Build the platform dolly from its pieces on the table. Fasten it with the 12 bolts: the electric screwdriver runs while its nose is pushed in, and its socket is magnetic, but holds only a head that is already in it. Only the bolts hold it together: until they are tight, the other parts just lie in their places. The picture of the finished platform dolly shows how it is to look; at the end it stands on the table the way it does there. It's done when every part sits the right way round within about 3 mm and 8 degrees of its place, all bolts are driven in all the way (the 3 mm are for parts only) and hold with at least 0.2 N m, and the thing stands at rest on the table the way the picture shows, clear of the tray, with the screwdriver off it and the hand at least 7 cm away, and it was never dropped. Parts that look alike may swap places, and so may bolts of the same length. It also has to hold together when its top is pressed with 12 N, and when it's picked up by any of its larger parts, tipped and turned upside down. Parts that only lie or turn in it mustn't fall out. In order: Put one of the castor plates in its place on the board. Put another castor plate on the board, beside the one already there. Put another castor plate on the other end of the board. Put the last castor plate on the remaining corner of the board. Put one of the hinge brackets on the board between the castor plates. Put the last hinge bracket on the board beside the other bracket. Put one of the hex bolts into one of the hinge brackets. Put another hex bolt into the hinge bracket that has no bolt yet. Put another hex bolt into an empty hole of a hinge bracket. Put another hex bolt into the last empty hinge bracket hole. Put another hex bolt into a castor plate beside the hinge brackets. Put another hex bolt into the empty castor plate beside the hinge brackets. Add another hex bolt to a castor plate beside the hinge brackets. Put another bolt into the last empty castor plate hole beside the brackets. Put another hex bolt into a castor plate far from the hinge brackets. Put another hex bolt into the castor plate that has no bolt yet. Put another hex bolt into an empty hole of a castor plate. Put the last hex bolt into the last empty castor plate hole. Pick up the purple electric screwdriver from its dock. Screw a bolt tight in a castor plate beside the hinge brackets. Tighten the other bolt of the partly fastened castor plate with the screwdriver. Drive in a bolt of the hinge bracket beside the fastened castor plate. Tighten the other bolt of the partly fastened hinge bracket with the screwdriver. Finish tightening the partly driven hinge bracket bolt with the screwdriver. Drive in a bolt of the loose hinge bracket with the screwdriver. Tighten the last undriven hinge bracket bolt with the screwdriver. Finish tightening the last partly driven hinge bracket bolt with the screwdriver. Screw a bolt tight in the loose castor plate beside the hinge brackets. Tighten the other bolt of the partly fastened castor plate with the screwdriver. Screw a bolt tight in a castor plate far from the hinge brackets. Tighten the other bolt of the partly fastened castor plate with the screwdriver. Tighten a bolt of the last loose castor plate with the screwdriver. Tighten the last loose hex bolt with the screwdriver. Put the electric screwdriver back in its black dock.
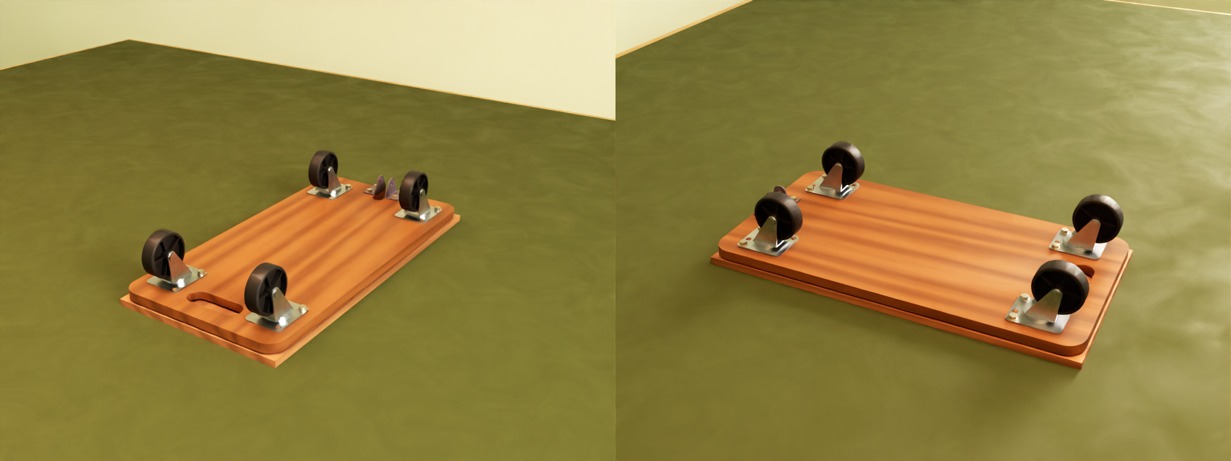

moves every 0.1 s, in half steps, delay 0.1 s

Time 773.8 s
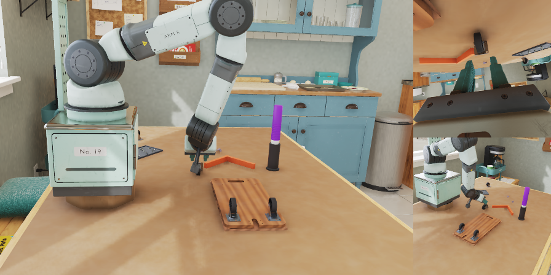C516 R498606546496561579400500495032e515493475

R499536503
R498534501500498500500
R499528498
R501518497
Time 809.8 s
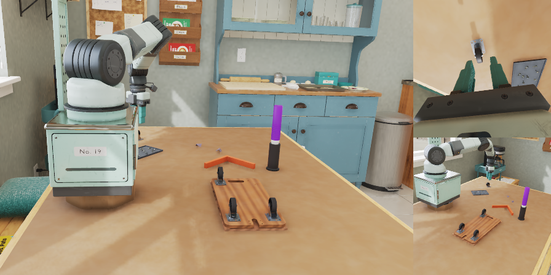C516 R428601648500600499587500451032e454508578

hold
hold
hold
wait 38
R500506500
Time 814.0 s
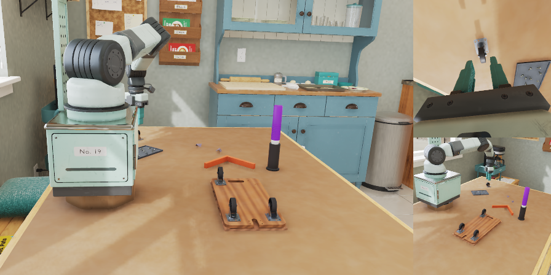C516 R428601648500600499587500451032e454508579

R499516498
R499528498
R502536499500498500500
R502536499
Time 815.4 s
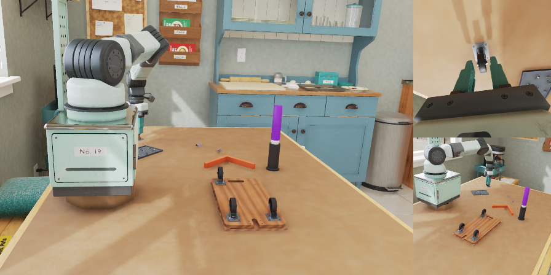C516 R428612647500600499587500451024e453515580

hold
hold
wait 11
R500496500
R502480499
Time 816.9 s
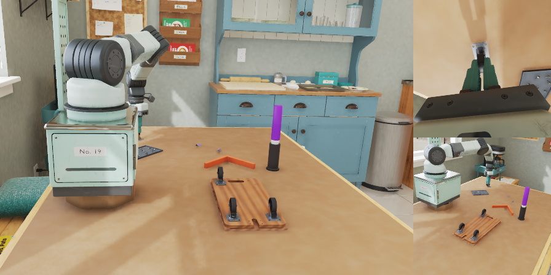C516 R428611647500600499587500451011e453515580

R511464499500504500500
R533452495500514500500
R558448487500522500500
R581456479500528500500
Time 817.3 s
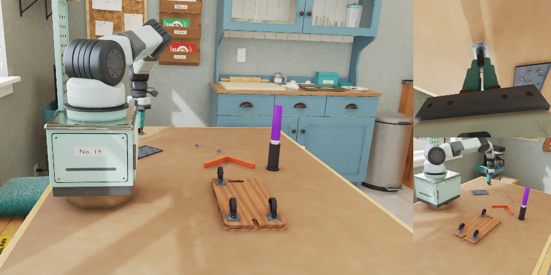C516 R434602646500600500583500444011e458507577

R593468471500534500500
R597476467500538500500
R596478465497538499500
R596482460497538499500
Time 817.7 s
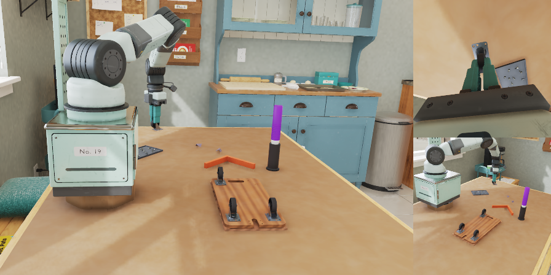C516 R457596638500600499562499422011e470498570

R592488460500538500500
R592486456500540500500
R593484453500540500500e551474453
R592488447500540500500
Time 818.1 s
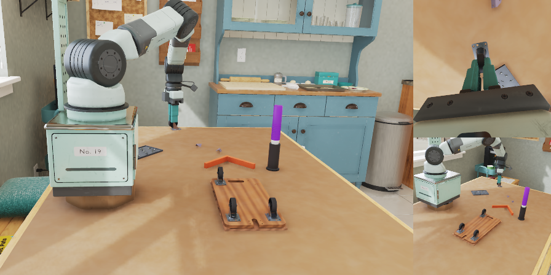C516 R474593630500600500541500409011e480492561

R592494442500540500500
R588494442498540501500
R585492441498540501500
R579494438500540500500
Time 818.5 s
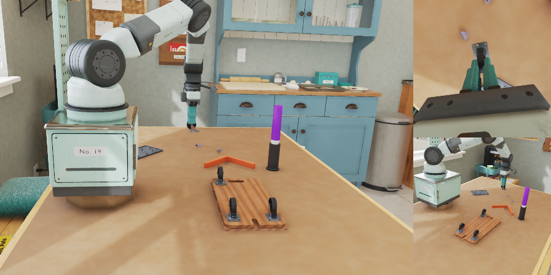C516 R493592618500600499512499401011e489487551

R577494430499542498500
R575492426499542498500
R575492424500542500500
R573494421500542500500
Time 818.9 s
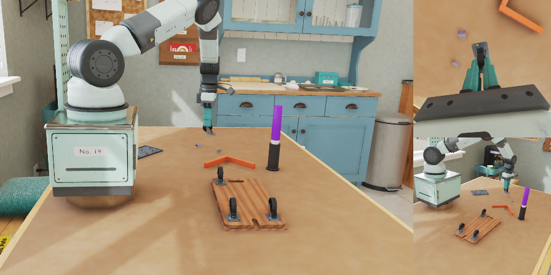C516 R509590602500600500480500402011e495481540

R566496420498542501500
R560498418500544500500
R559500414500544500500
R552500415500542500500
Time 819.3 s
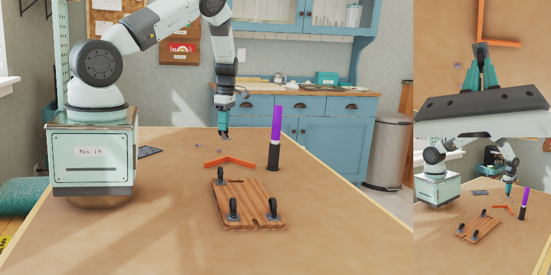C516 R524590582500600500447500415011e499476529

R548500410498544501500
R546500407500546500500
R543504409500546500500
R538508404500546500500
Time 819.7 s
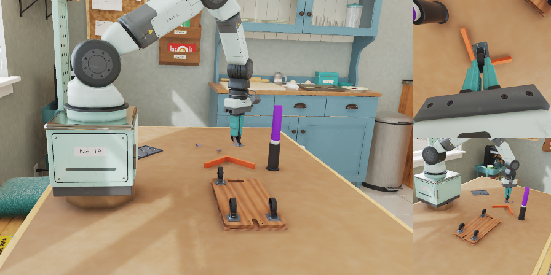C516 R532590565500600500425500434011e501473519

R535512401498546501500
R530514401500546500500
R526514401499546498500
R521518401499546498500
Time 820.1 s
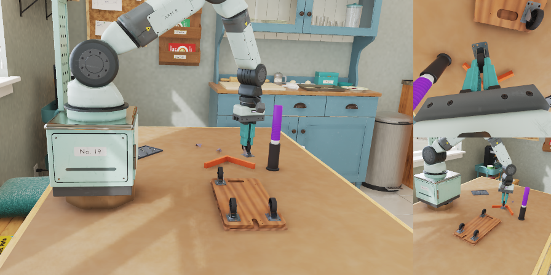C516 R539593544500600500407500463011e502470509

R515524406498544501500
R507530428500534500500
R502528454500522500500
R502518477
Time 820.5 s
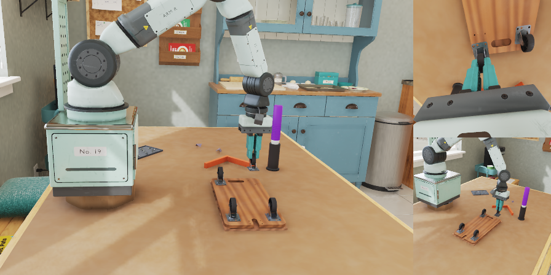C516 R541599529500600500401500488011e505472503

R501506493
R500500500500500500500
hold
hold
hold
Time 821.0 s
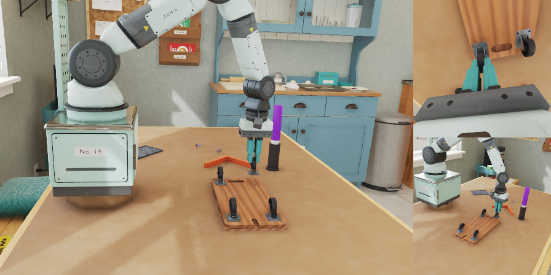C516 R541600528500600500401500489011e505472503

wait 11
R500506500
R499516498
R501524497
R504526498498502501500
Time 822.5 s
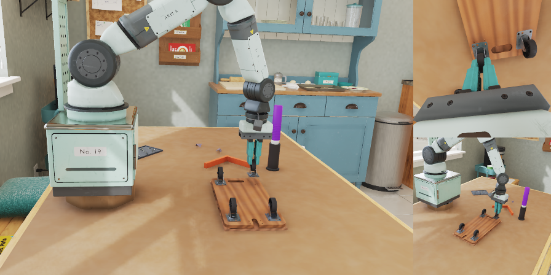C516 R541603528500600500401500490011e506474504

R502522499
R500516500
R500508500
R500506500
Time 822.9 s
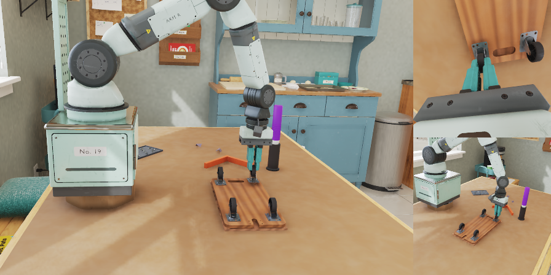C516 R541606528499600499400499490011e508477505

R500504500
hold
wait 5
R501502502
hold
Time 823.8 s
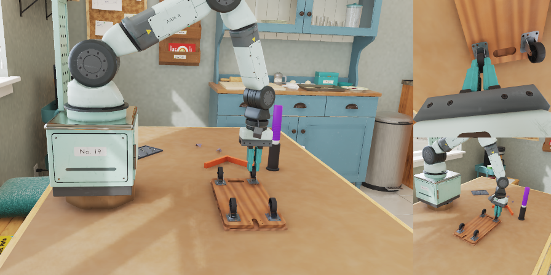C516 R542607528499600499400499490011e508478505

R500504500
hold
R500504500
hold
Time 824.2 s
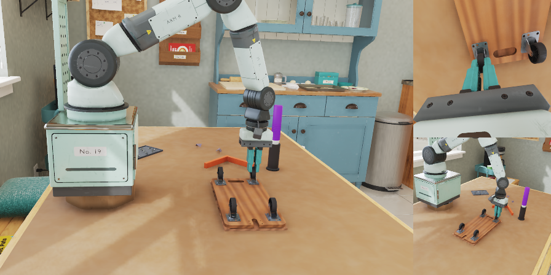C516 R542608528499600499400499490011e508478505

R501504502
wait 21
R500504500502500499516
hold
hold
hold
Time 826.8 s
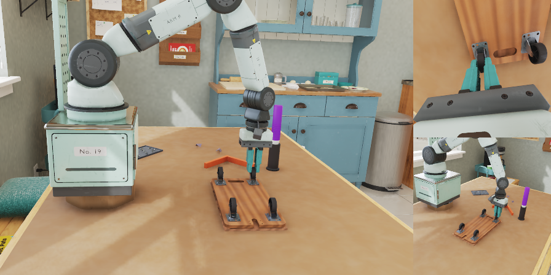C516 R541608528499600499400499490027e509478505

hold
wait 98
R500496500
R500486500
R503472505499504498500
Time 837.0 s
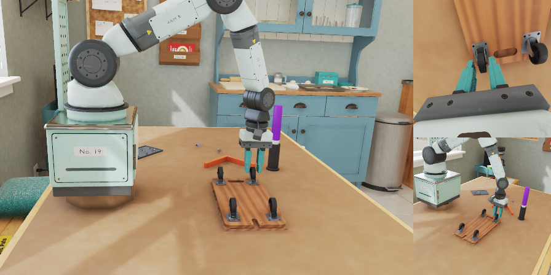C516 R542608528499600499400499490027e508477505

R503458521497514499500
R505452542496526497507
R504458569497542495500
R501468590497556493500
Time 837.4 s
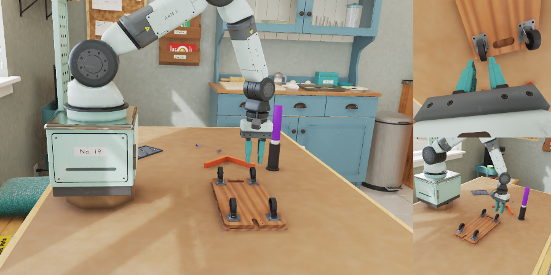C516 R542599534501600497400501504033e503472512

R494480598497562490500
R491486602499564489500
R488494604499562489500
R486500600501560488500
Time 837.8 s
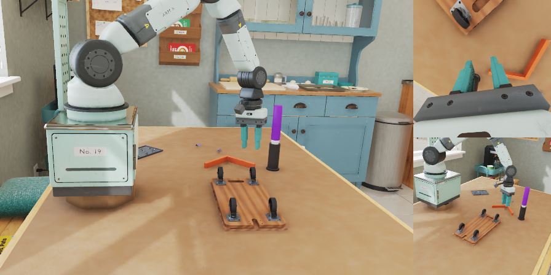C516 R541595555506600495412508547034e494473532

R482502606503560488500
R481502604505560487500
R478506602505558487500
R473510597507556488500
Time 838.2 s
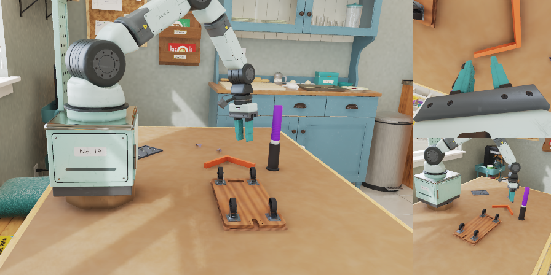C516 R537595580514599492447514583034e484478550

R468514595509554487500
R465516597511554486500
R462520592512554488500
R458526587512552488500
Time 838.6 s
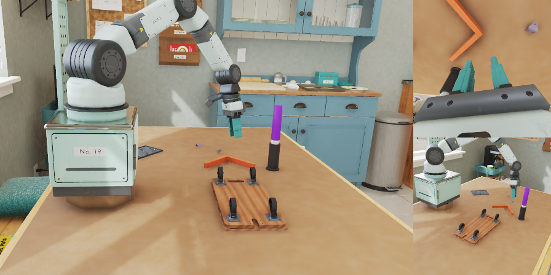C516 R529599600520598492485511598034e472487564

R454532584514550487500
R454534575513546489500
R464532555510534493500
R472530538508522494500
